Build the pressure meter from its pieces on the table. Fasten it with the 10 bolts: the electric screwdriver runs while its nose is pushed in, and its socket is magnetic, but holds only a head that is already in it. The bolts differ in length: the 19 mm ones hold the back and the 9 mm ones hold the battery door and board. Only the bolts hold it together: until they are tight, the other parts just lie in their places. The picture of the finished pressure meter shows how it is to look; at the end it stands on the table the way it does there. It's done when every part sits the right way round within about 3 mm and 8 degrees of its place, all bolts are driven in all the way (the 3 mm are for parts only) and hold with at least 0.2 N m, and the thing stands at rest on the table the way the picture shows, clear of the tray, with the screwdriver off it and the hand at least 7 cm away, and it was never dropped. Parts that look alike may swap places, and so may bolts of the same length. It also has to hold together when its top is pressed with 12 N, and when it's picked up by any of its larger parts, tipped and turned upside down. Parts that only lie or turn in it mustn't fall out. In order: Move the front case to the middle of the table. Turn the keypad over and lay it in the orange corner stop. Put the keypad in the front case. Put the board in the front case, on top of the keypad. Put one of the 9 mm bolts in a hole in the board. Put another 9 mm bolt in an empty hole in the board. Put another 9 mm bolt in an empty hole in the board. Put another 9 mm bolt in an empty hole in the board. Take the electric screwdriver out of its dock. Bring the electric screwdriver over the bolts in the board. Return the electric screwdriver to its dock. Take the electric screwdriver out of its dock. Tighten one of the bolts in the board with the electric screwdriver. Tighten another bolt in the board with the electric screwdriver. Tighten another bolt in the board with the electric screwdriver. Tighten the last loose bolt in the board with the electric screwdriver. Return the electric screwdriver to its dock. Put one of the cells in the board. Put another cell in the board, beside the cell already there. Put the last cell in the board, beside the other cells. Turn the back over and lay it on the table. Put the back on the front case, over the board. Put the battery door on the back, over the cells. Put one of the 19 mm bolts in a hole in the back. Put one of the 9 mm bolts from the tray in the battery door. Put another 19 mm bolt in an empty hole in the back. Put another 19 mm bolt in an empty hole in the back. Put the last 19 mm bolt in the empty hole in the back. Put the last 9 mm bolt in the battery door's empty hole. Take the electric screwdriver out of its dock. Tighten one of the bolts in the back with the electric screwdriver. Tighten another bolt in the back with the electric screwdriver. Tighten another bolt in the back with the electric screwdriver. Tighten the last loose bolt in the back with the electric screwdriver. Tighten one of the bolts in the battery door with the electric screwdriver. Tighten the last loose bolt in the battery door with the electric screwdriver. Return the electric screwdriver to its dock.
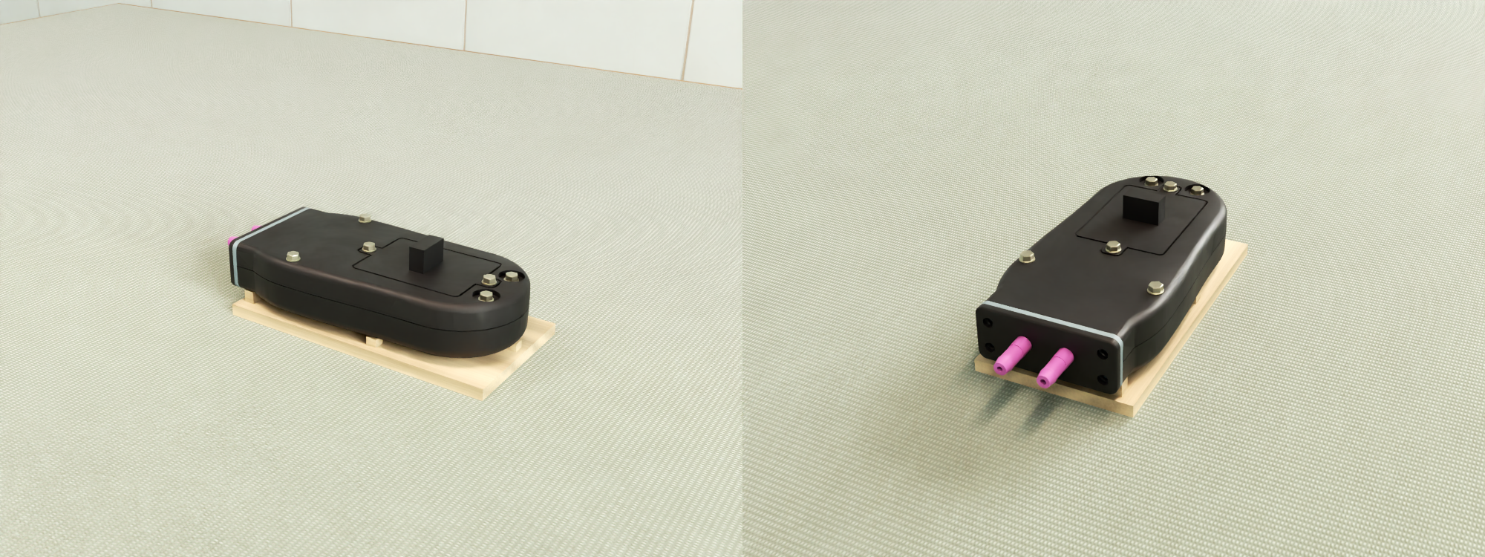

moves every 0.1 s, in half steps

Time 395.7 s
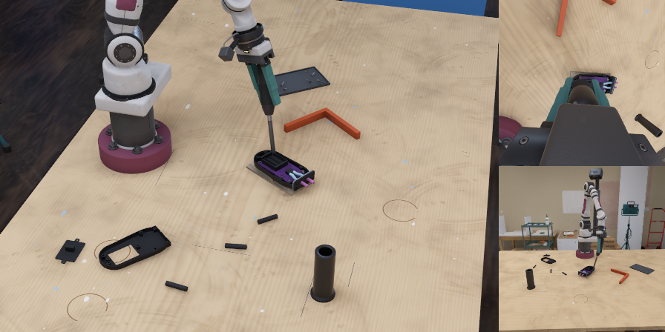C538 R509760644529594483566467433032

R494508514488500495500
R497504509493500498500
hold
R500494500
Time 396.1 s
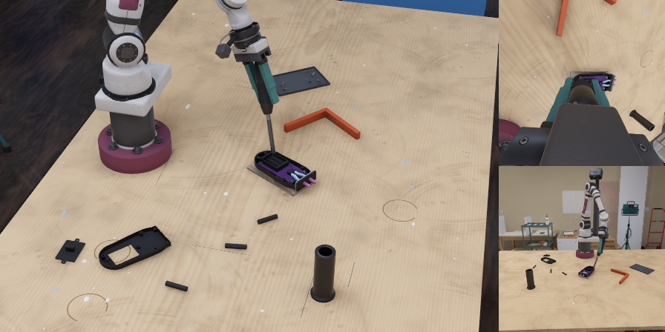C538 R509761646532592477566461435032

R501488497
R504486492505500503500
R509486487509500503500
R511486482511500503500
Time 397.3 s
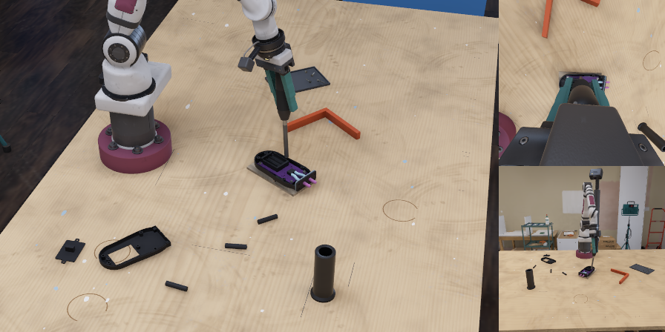C538 R519756631524597501567484428032

R536494460513500502500
R540494448516500505500
R545496436521500508500
R536498447518500505500
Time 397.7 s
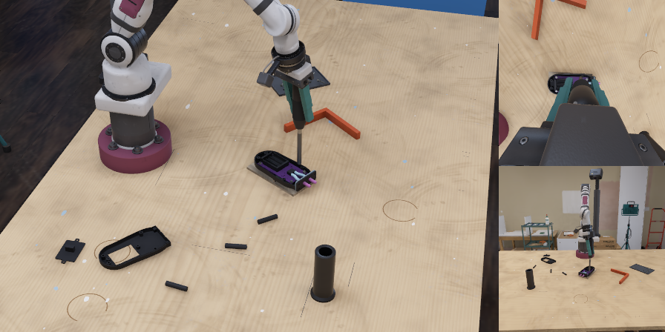C538 R528755621519597514568497427032

R520500471
R509502489
hold
hold
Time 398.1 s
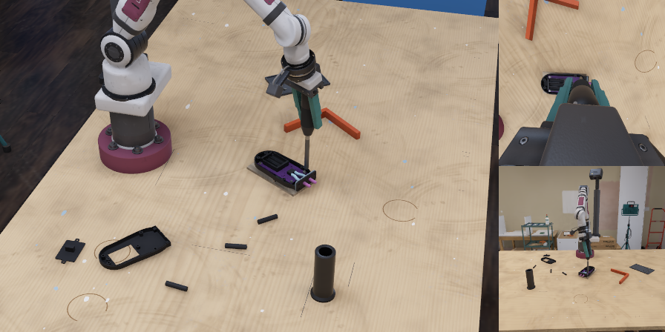C538 R531756617519597517568500427032

hold
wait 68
R497498499
R495498497
R495496497
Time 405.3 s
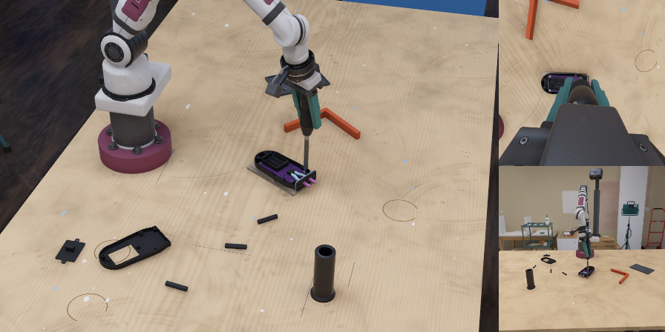C538 R530756617519597517568500427032

hold
R497500499
R499504498
R500504500
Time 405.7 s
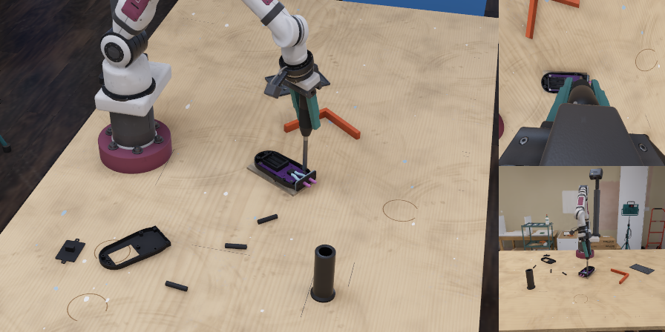C538 R530756616519597517568500427032

R500504500
hold
R500502500
R498502501
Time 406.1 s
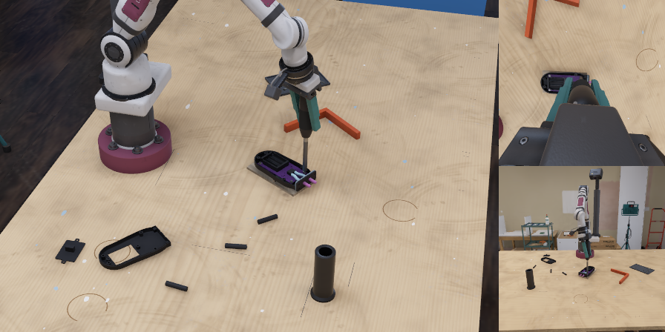C538 R530757616519597517568500427032

R497502499
R497500497
hold
R497502499
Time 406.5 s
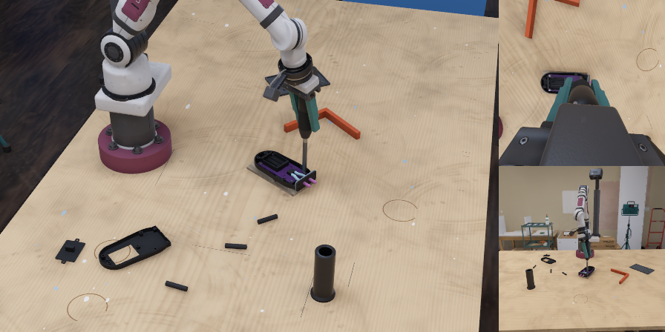C538 R529757616519596518568500426032

R498504501
R500504500
R503502501
R504502501
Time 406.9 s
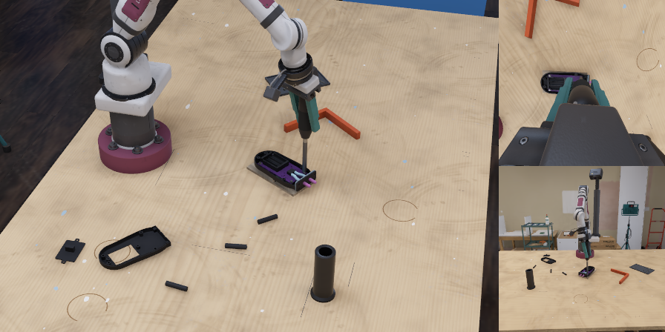C538 R529757616519597518568500426032

R505504503
hold
R503502503
hold
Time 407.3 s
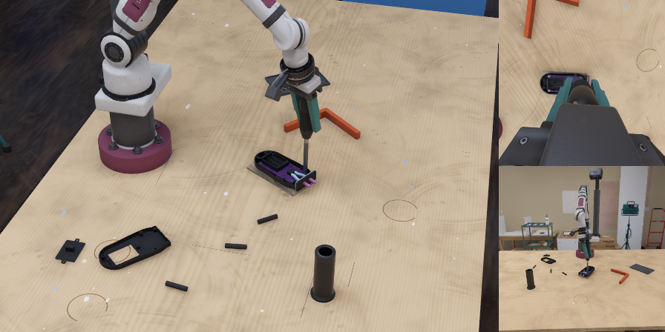C538 R530758617519597517568500427032

hold
R500502500
R500504500
R497508499
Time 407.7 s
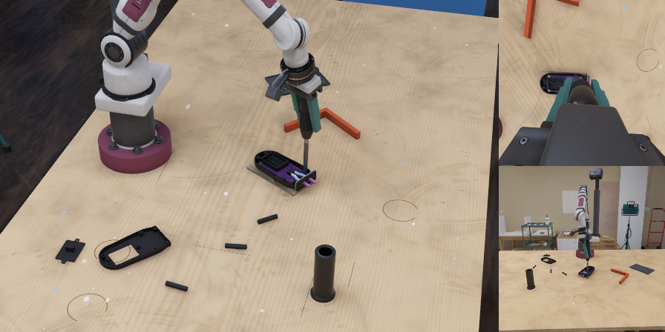C538 R530758617519597517568500427032

R497512499
hold
R500508500
hold
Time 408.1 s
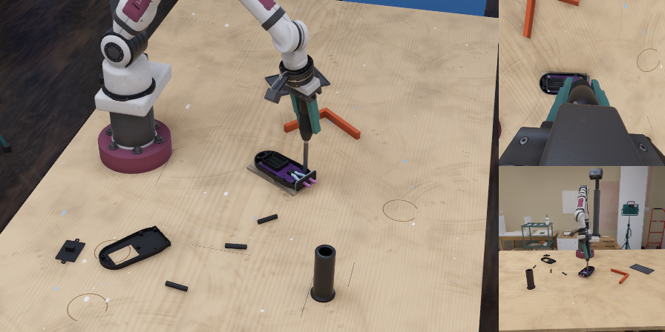C538 R530759616519597517568500427032

hold
hold
hold
hold
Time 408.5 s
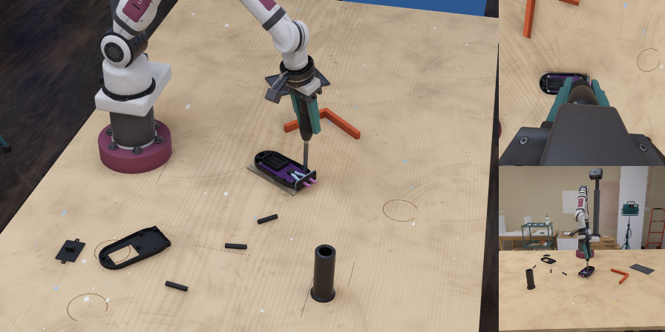C538 R530759616519597517568500427032

hold
R498508501
R498512501
R500514500
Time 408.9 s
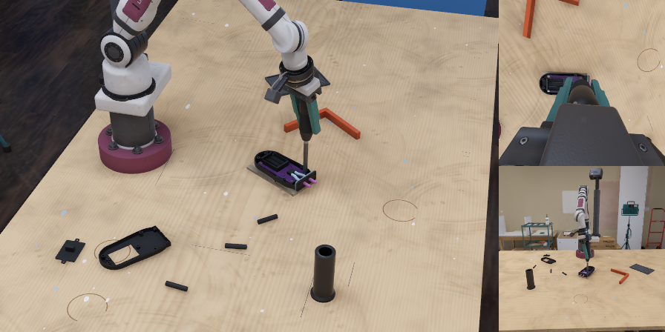C538 R530759616519597517568500427032

R500516500
hold
R498518501
hold
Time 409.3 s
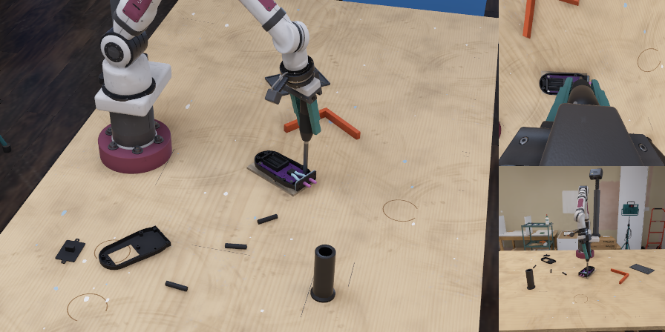C538 R530759616519597518568500427032

hold
hold
hold
hold
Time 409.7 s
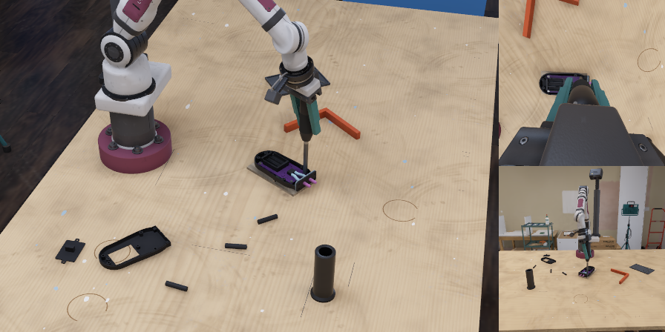C538 R530759616519597518568500427032

hold
R499518503
hold
hold
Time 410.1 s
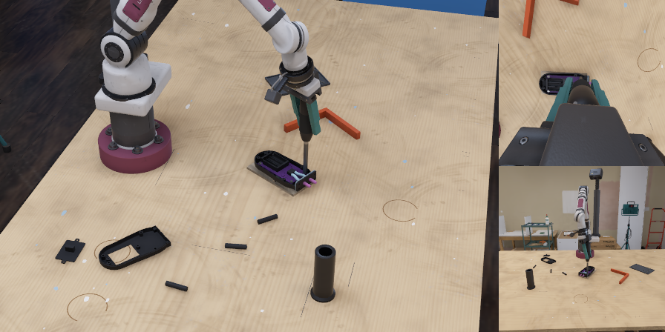C538 R530759616519597517568500427032

R500518500
hold
hold
hold
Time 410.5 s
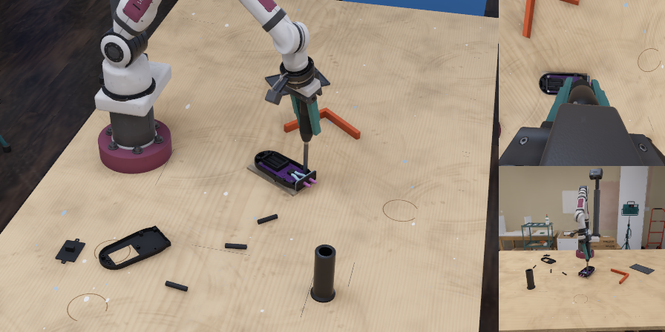C538 R530759616519597518568500427032

hold
hold
hold
R498518501
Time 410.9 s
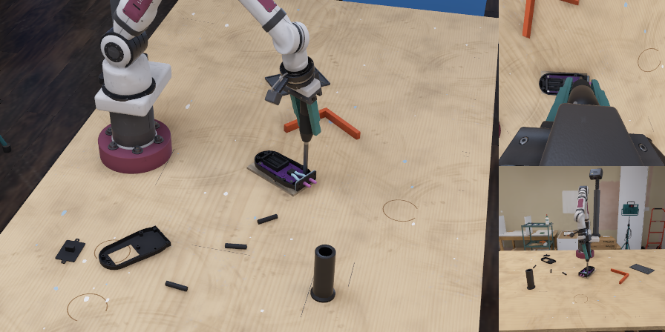C538 R530759616519597518568500427032

hold
hold
hold
hold
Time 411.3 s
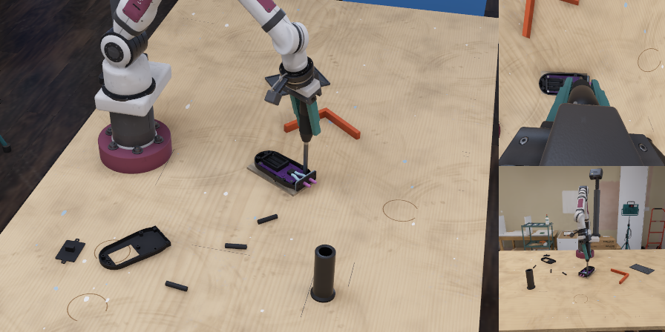C538 R530760616519597518568500427032

hold
hold
hold
hold
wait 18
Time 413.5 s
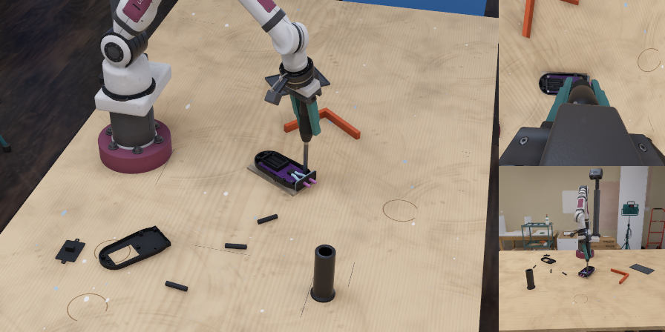C538 R530760616519597517568500427032

hold
hold
hold
hold
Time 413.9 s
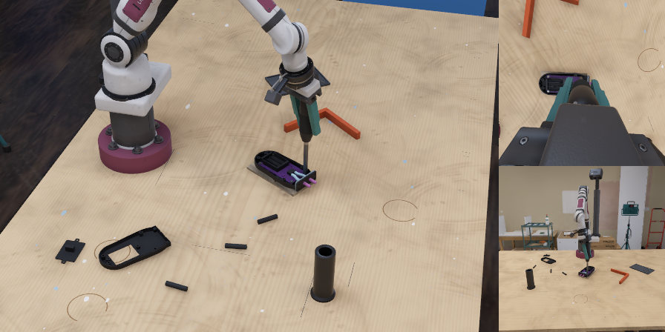C538 R530760616519597517568500427032

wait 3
R498508501
R499496503
R495492512491500497500
R488500523479500494500
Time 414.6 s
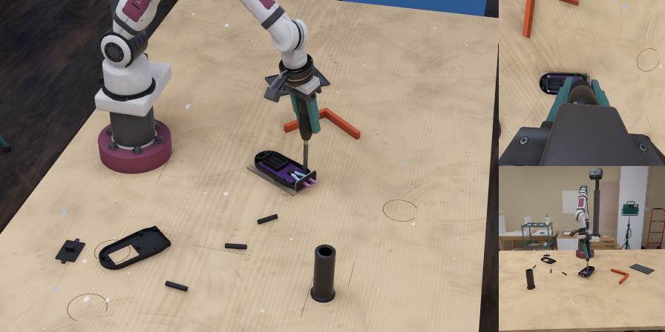C538 R529759617520597514568497426032

R486504529474500491500
R486504529476500491500
R489508524481500493500
R493506519488500495500
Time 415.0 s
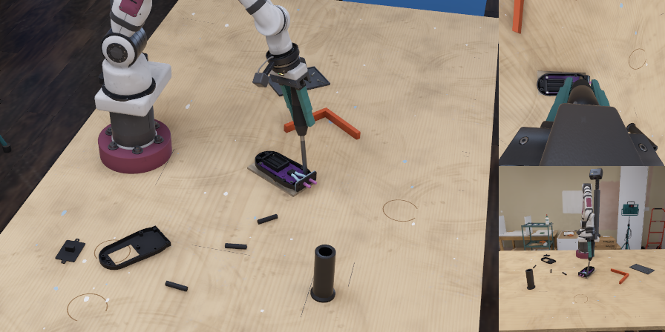C538 R527759623529596495566476429032

R493504517489500497500
R495504516491500497500
R495506516491500497500
R495506516489500497500
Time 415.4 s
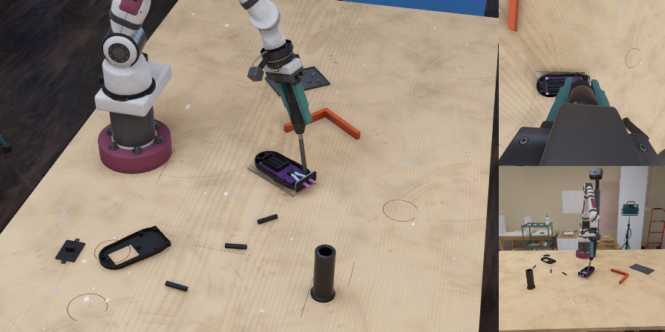C538 R526760626532594485565467432032

R493508517489500497500
R493508517490500495500
hold
R499502504
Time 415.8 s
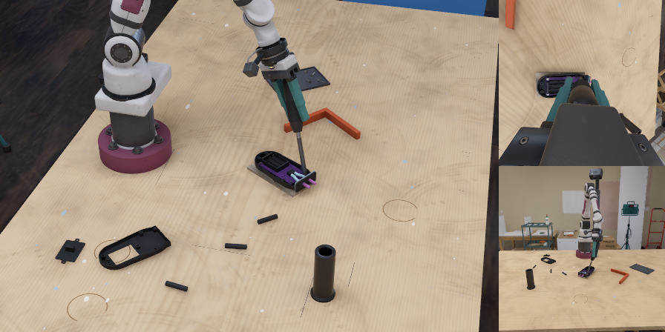C538 R525761628535591478564459435032

R500496500502498499500
R502488499
R501468496502504499500
R501450489502508499500
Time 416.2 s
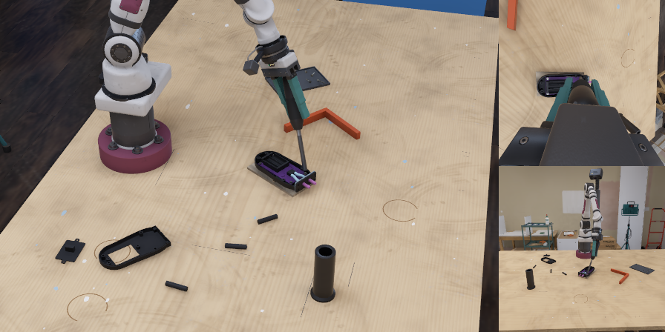C538 R525758628535591479564460434032

R503444461505516496500
R505446429506526494500
R506452406508534493500
R509460395510540491500
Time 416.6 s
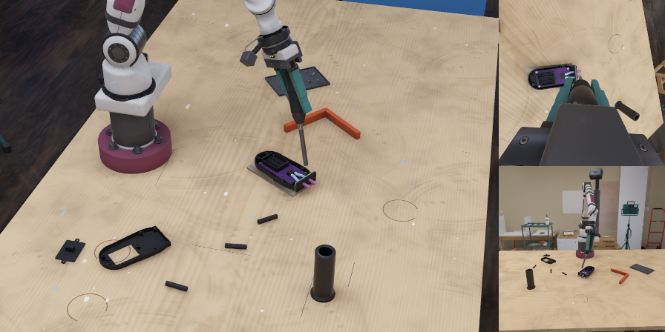C538 R526747616535591478551462423032

R509464393512546490500
R507466395512550490500
R507466395511552488500
R509468395513554488500
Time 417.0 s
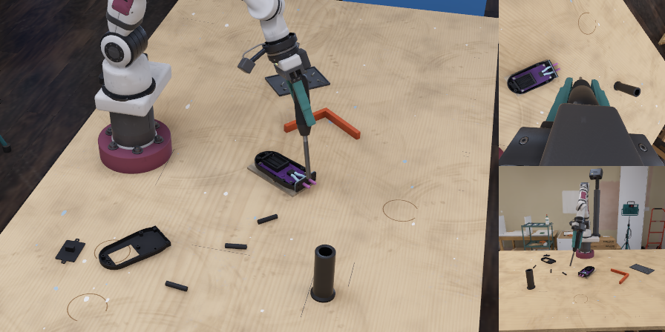C538 R527741594533591476519468407032

R506470391513554488500
R500472391513554488500
R499476387513556488500
R502480384514554490500
